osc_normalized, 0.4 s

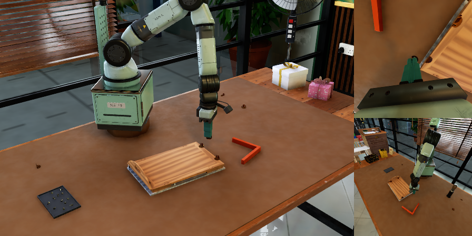R 375 -127 61, 0 1 -100, -21 -98 0, 0. Camera 485 -1601 875, -14 88 -45, 99 15 -2

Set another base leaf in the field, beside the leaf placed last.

[-0.078, -0.221, 0.025, -0.001, 0.000, 0.438, 1.00]
